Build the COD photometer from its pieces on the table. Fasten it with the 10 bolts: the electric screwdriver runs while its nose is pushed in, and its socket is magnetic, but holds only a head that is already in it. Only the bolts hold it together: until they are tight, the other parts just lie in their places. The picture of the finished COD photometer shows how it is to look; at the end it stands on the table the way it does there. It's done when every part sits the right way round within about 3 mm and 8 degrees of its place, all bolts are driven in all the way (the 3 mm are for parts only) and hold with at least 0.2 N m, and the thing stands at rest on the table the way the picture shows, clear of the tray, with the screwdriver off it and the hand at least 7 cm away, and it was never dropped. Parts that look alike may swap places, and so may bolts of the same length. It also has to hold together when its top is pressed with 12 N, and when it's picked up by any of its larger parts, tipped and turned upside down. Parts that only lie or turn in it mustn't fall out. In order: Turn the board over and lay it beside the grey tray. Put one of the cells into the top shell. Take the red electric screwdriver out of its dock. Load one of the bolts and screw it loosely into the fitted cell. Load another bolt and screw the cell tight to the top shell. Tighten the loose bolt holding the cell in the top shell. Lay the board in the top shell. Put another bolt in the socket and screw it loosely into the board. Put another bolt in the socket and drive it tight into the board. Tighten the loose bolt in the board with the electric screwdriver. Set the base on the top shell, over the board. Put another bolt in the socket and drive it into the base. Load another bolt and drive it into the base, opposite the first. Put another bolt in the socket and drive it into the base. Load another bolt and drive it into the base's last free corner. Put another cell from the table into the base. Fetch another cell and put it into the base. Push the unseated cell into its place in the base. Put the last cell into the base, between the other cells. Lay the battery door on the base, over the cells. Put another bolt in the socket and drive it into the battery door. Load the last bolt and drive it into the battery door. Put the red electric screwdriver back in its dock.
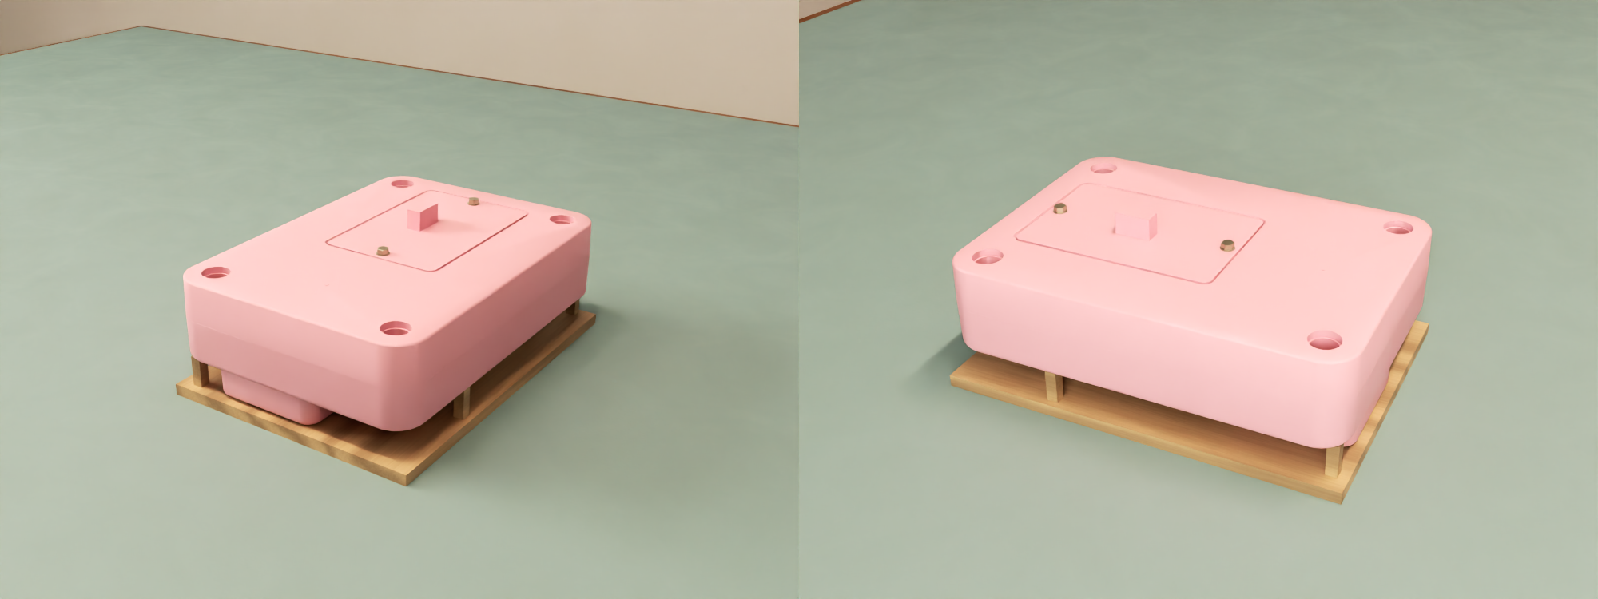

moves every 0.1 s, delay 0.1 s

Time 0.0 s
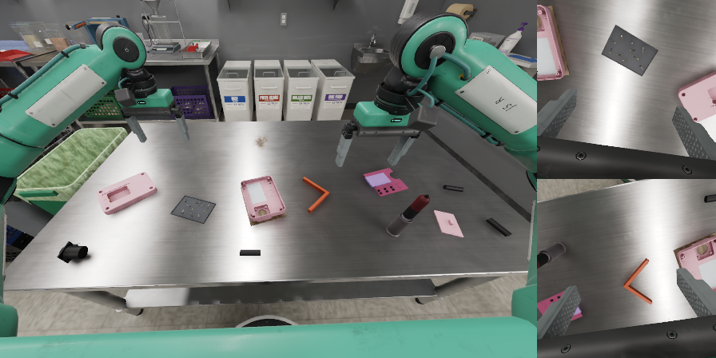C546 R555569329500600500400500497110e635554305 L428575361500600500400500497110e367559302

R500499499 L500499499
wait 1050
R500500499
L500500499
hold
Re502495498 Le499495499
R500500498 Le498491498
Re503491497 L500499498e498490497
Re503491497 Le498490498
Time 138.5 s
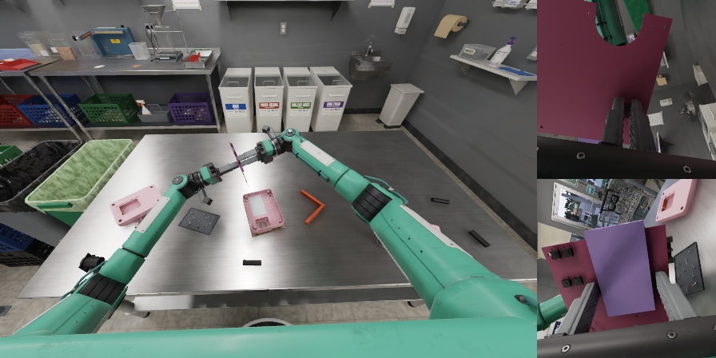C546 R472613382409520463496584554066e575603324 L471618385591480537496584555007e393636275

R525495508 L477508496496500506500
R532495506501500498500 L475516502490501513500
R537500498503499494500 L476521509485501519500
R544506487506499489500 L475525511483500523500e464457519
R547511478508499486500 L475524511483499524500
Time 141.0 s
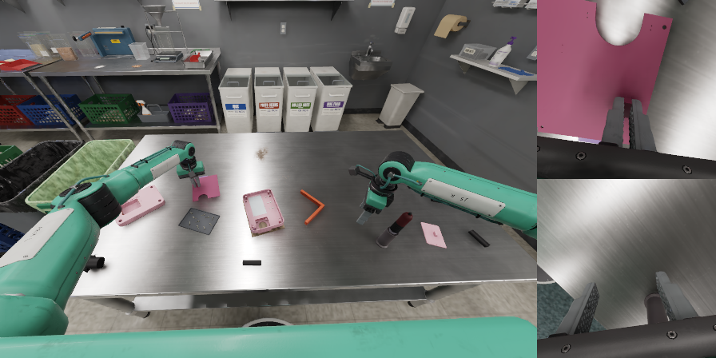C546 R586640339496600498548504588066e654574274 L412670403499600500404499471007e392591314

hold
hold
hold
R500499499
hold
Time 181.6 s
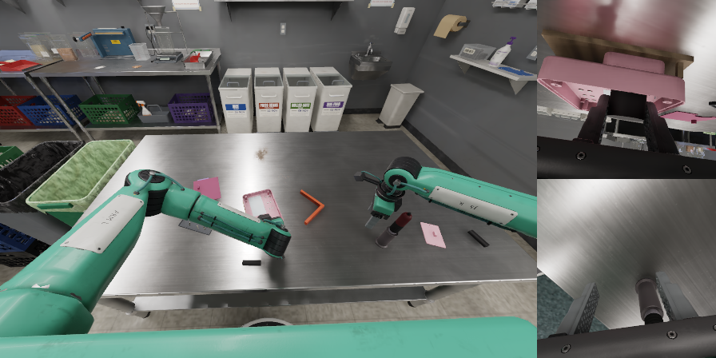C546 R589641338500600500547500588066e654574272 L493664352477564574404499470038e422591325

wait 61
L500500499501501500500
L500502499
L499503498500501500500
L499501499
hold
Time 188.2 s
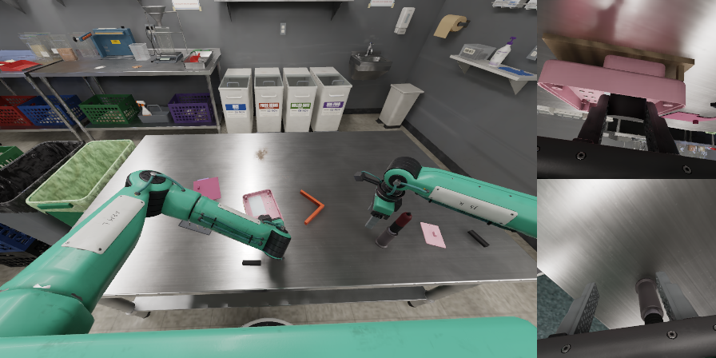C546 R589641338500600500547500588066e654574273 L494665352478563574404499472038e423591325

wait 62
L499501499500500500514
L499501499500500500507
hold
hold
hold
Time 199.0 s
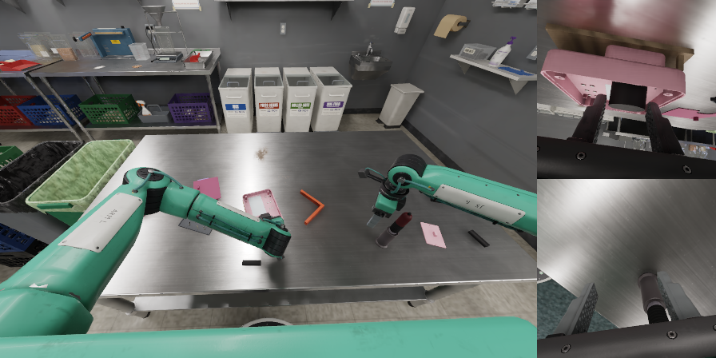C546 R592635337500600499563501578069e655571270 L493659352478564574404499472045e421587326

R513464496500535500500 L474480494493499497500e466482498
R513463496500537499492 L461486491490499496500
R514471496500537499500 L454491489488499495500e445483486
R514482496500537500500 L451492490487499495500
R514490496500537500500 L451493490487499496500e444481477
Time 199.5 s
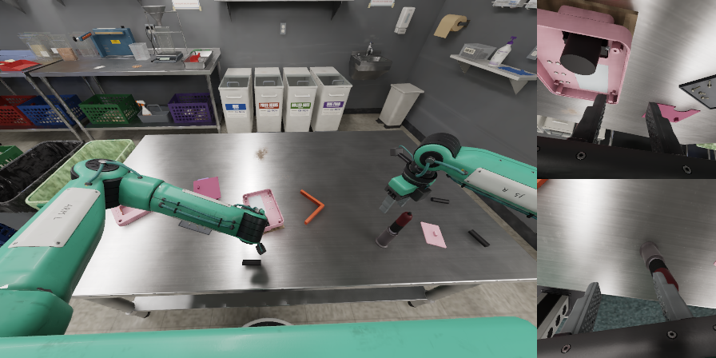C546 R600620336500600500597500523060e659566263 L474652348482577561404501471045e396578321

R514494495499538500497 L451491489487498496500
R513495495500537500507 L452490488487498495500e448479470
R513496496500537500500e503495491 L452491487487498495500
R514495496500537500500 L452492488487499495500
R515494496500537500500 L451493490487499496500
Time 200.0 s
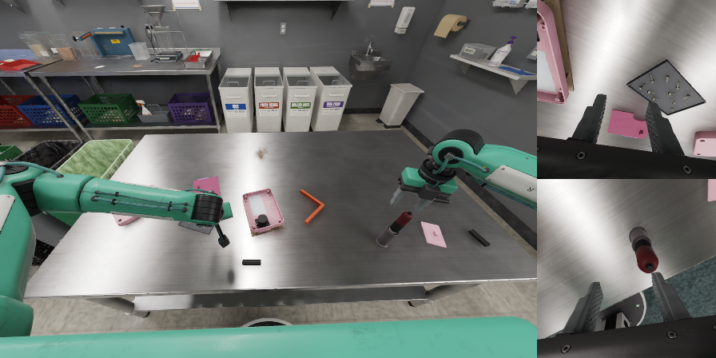C546 R607617334499600500590501456057e660563257 L449648342488591541405502468045e369568304

R515496495500537499500 L450494490486498496500
R514496496500536499500 L449491489486498496500
R511502497500528500500 L450490488487498496500e468485456
R506510497500517500500e501500497 L451491486487499496500
R503512498500508500500 L453492487487499496500e478490462
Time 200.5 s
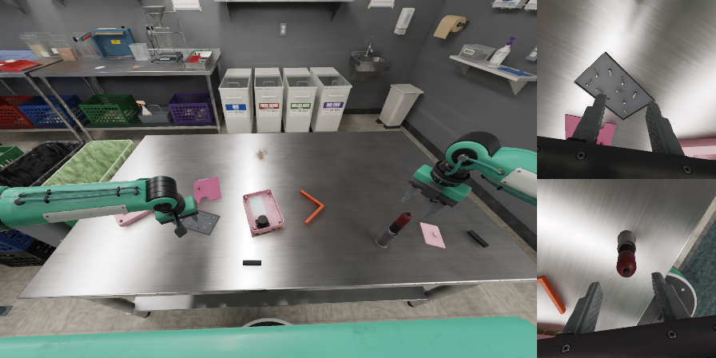C546 R614620333499600500555500416057e661562252 L423645337495598517406501465045e350563281

L454493488487498496500
L460490491489498497500
L470494491492499498500
L482495494495500499500
hold
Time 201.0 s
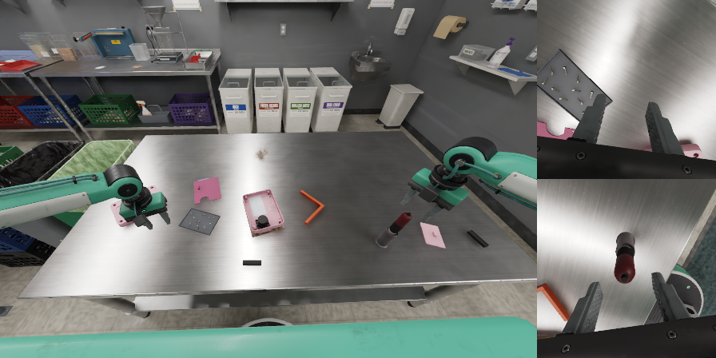C546 R614621333499600500553500415057e662562252 L406641332500600500407500463045e344560267

L499499499
hold
hold
hold
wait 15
R499503499
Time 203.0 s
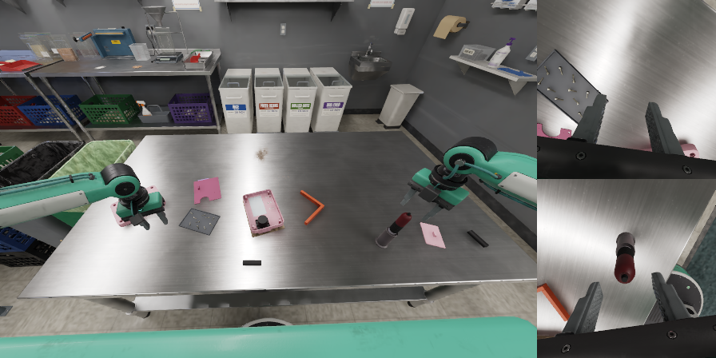C546 R614621333499600500553500415057e662562252 L405641332500600500407500463045e344560267

R499513500
R499523501
R498528502
R497531501
R498531500
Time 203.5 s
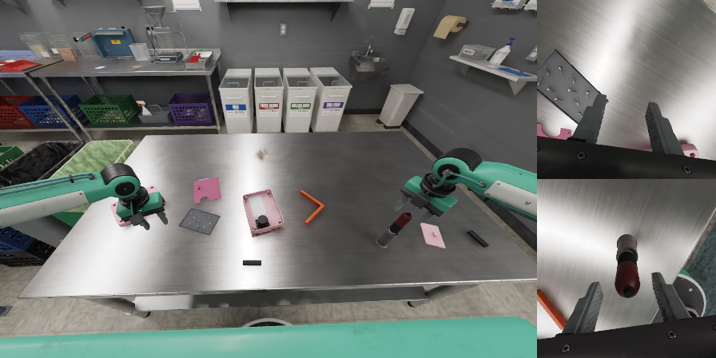C546 R613633334499600499553500415057e661565254 L405641332500600500407500463045e344560266

R499530499
R499526499
R500520499
R500510499
hold
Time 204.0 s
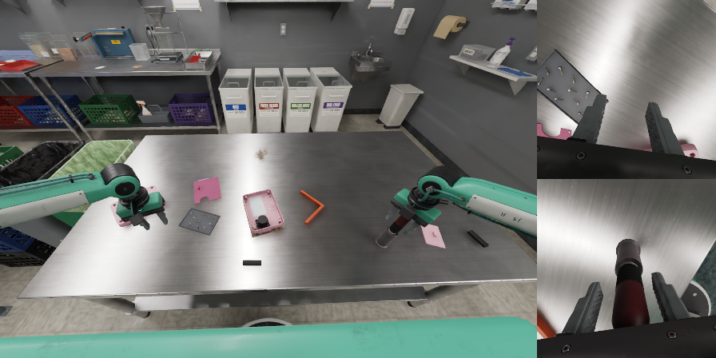C546 R613645334499600500553500415057e660567256 L405641332500600500407500463045e344560266

hold
R500498499500500500460
R500499499500500500460
R500499499500500500460
R499499500500500500477
hold
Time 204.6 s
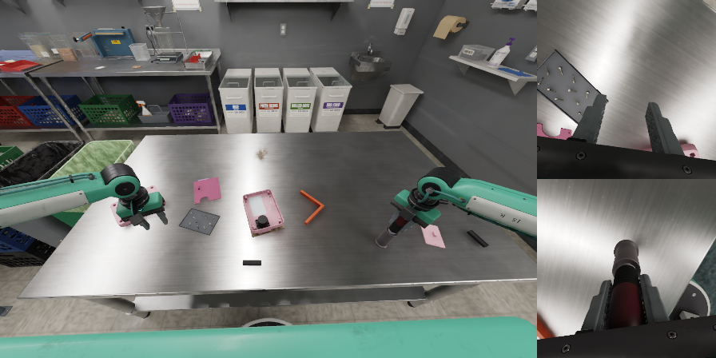C546 R613645333500600499553500415030e660567257 L405641332500600500407500463045e344560267

R499499501501500500500
hold
hold
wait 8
R499492501
R499482501
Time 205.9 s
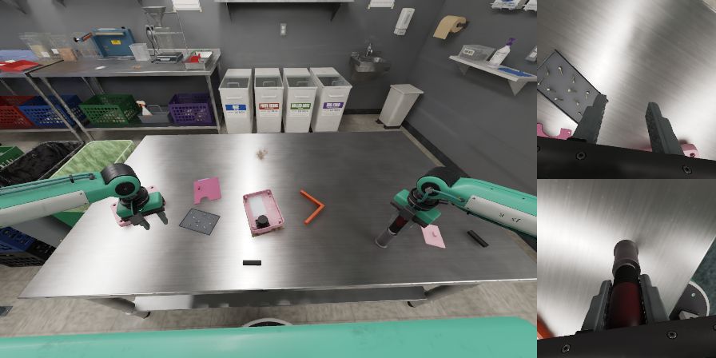C546 R613645333500600499553499415030e660567257 L405641332500600500407500463045e344560267

R499470500
R499460498
R500455498
R500455500
R500462500
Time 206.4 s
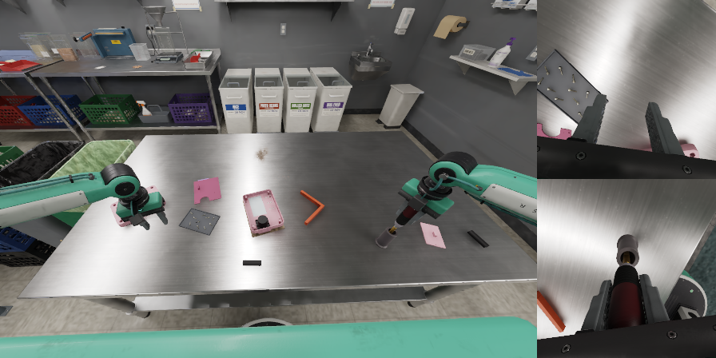C546 R613627333500600500553500415030e661564254 L405641332500600500407500463045e344560267

R500470499
R500481498
hold
R499497499
hold
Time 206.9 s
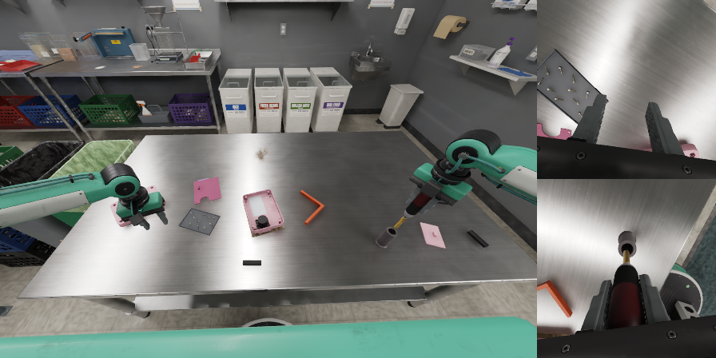C546 R613617333500600500553500415030e661563253 L405641332500600500407500463045e344560267

hold
hold
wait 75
L503502502500500500494
L510508508
L520514516500502500483
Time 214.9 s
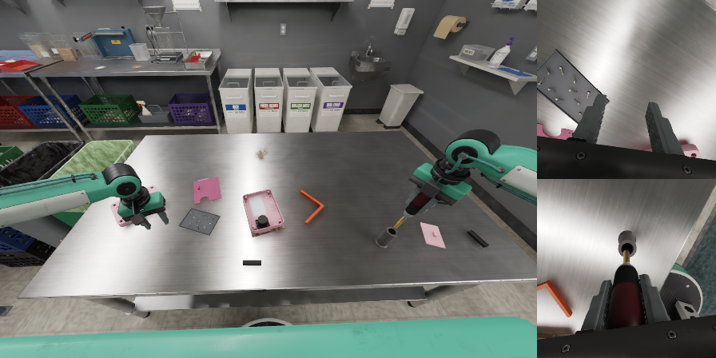C546 R613617333500600500553500415030e661563254 L407643334500600500407500463045e345560270

L530519522500503500500e520505541
Re500502502 L536523525500503500472
L538527526501503500500e529510548
Re500508502 L537528526501503500485
L535523528501503500500
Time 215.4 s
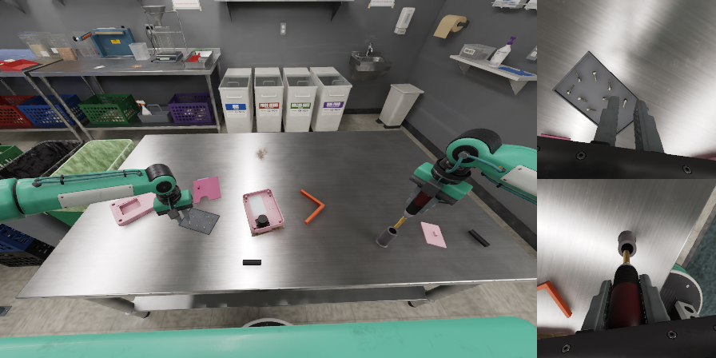C546 R613615333500600499553500415030e661563253 L425653347499600500405499468009e358563292

L536526526500503499500
L536527526500503499500
L533522523501503500500
L524516516501502500500
L514510508
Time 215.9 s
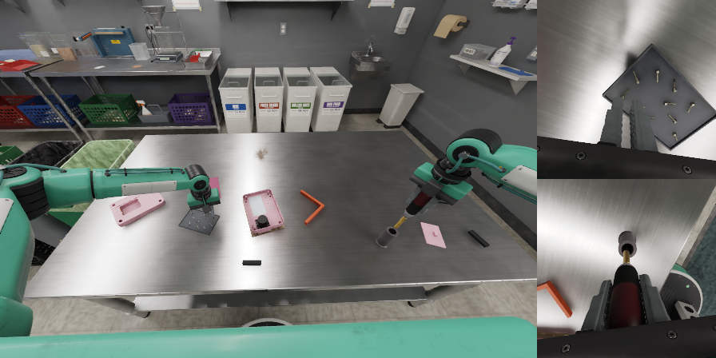C546 R613617333500600500553500415030e661562253 L442667359500600499404499473009e375572308

L505504503
hold
R499498499 L499499499
hold
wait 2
B500503500
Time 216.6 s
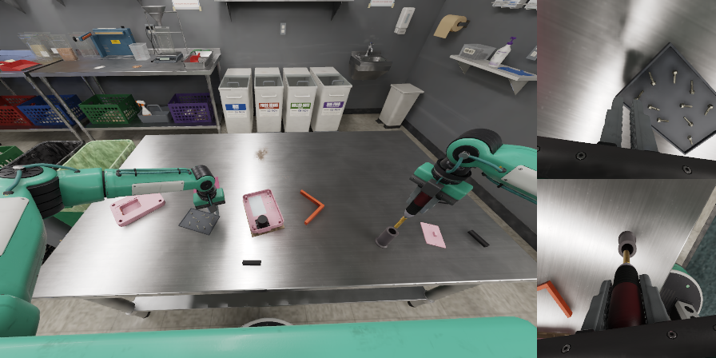C546 R613617333500600500553500415030e661562253 L443668360500600500404500473009e376573309

B498513500
B495529500
B493543500
B492550500
B493549500
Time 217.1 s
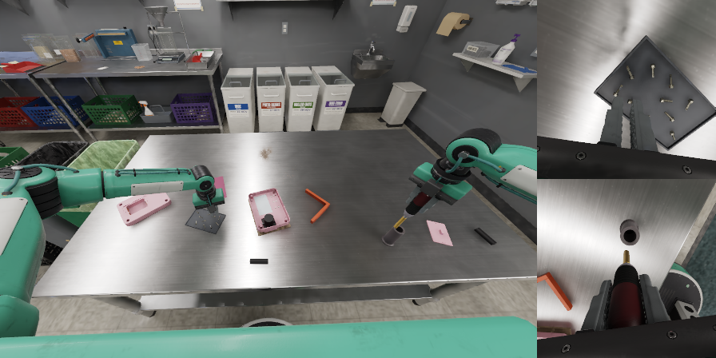C546 R612616333499600500553500415030e657563253 L442668360500600500404500473009e372573308

B494541499
B496527499
hold
hold
hold
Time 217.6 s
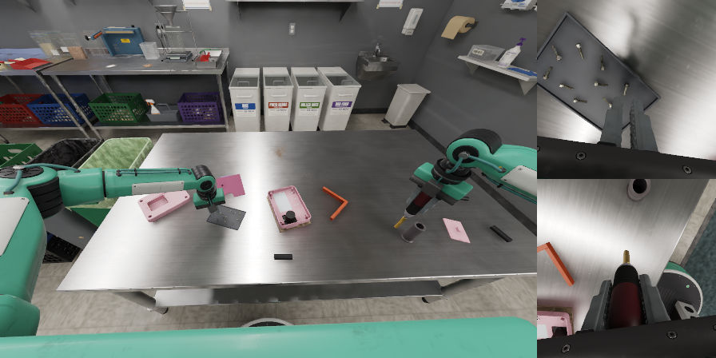C546 R614616333500600500553500415030e663562253 L444668361500600500404500473009e378573310

hold
hold
hold
hold
hold
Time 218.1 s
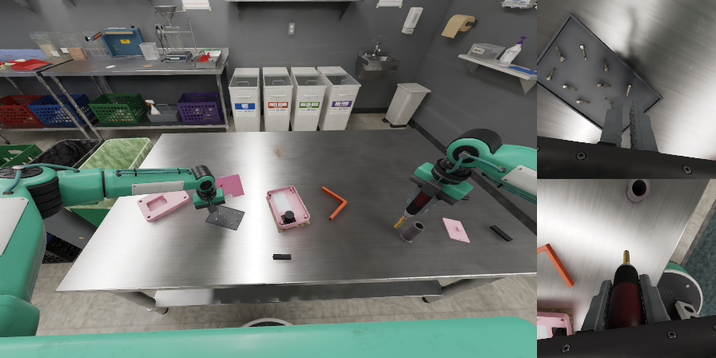C546 R613616333500600500553500415030e661562253 L444668360500600500404500473009e376573309

hold
hold
hold
hold
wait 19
R492497501 L499504499
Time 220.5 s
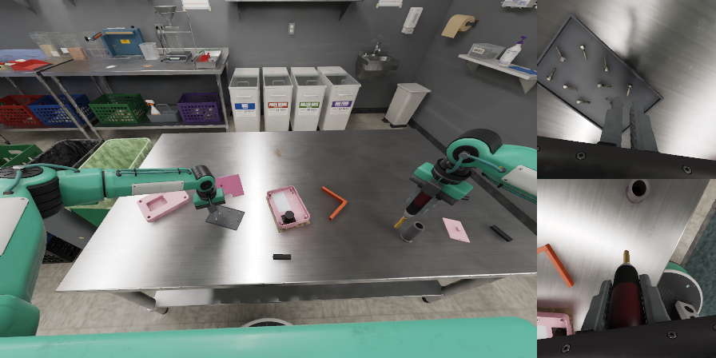C546 R613617333500600500553500415030e661562253 L443668360500600500404500473009e376573309

R481496504 L498511498
R468495508 L498511498
R457495513 L498505500
R452495515
R452495514 L499500499
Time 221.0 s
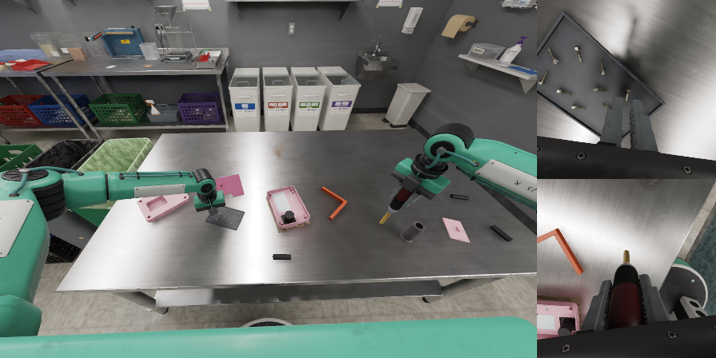C546 R597615338500600500553500415030e657568268 L443672360500600500404500473009e377575309

R452496513
R450497514e477510547
R450497515
R450496516
R450495515
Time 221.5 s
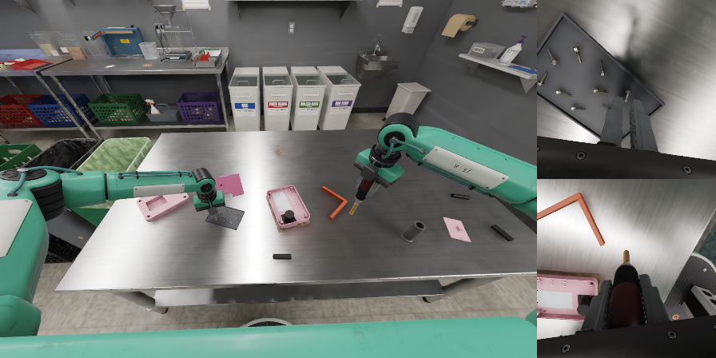C546 R571613347500600499553500415030e645572291 L443671360500600500404500473009e377574309

R450495514
R450495514
R450496513
R451497514
R452496514
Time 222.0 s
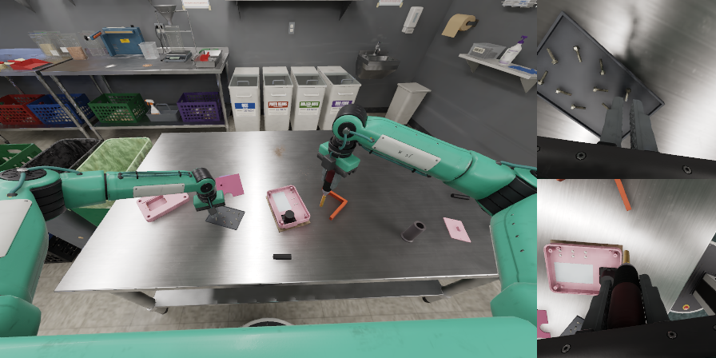C546 R545612355500600499553499415030e626575312 L443671360500600500404500473009e377574309

R452495515
R450495516e457488529
R451496515e458482526
R454496514
R462498511
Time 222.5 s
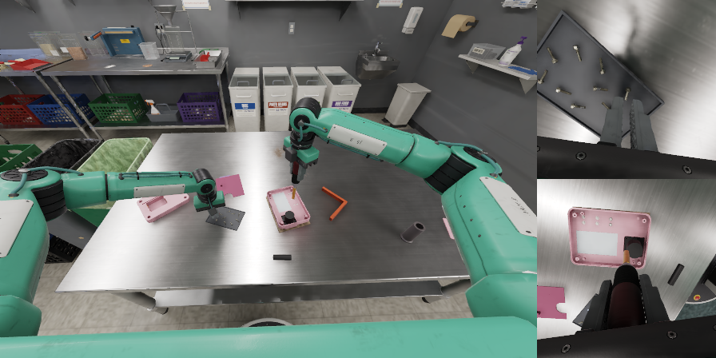C546 R520612363500600499553499415030e604572326 L443672360500600500404500473009e377575309

R471498509
R483498505
hold
R500498499
hold
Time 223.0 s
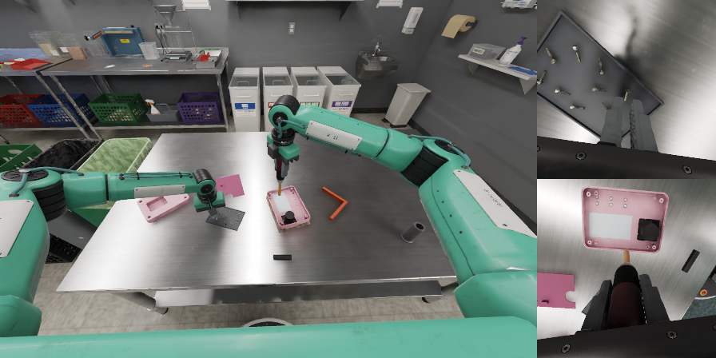C546 R511612366500600500553500415030e596571329 L443672360500600500404500473009e377575309

hold
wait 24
L501500499
L501504498500501500500
L500507498
L501509498500501500500
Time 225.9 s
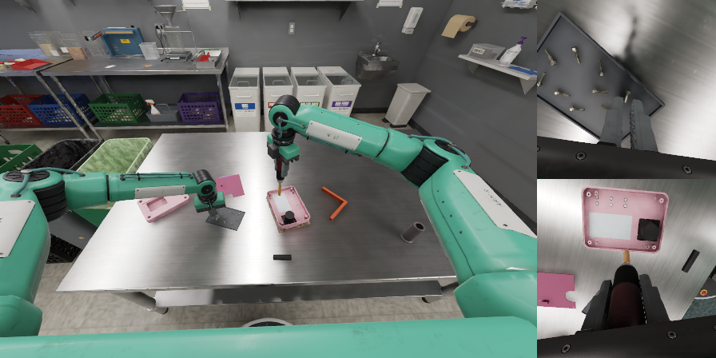C546 R511612366500600500553500415030e596571329 L443674360500600500403500474009e377576309

L502508499501501500500
L501505499
hold
L500501499
L500501499500500500491
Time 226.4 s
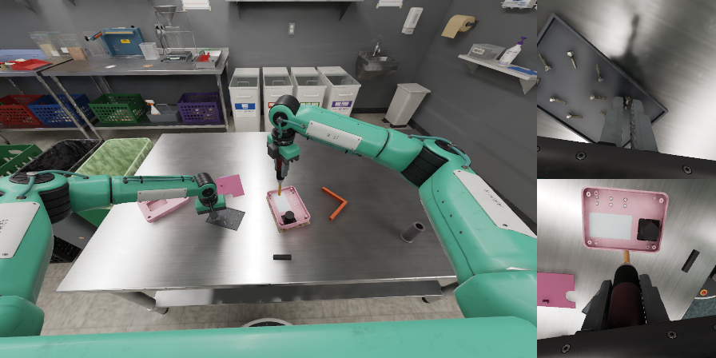C546 R511612366500600500553500415030e596571329 L444676360500600500403500475009e378577309

hold
hold
hold
hold
hold
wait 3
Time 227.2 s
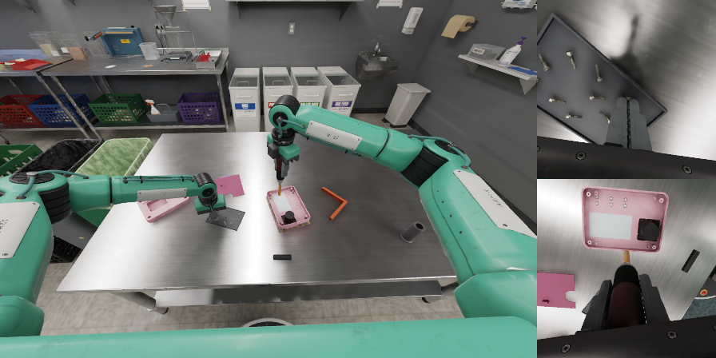C546 R511612366500600500553500415030e596571329 L444676360500600500403500475001e378577309

hold
hold
hold
hold
hold
hold
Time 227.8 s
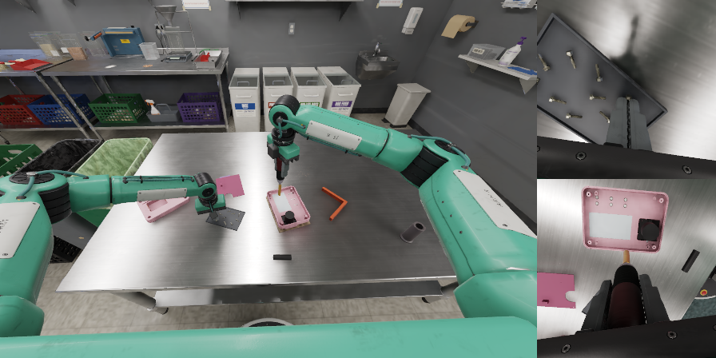C546 R511612366500600500553500415030e596571329 L443676360500600500403500475001e378577309

hold
hold
hold
hold
hold
